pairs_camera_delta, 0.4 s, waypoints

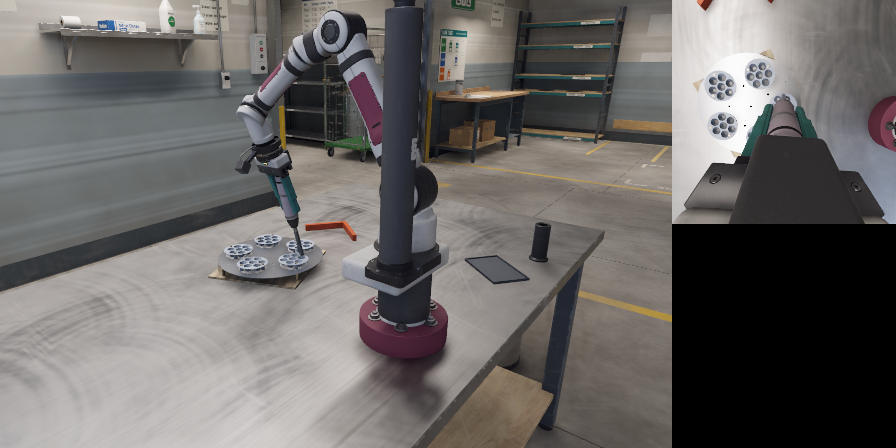R -111 -43 1144, 27 82 50, 70 19 -69, 32. Camera 510, -1 -94 -33

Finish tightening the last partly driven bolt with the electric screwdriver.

position x=-14 y=+9 z=-7 rotation rx=+4.0 ry=+1.4 rz=-5.4 grip=-32
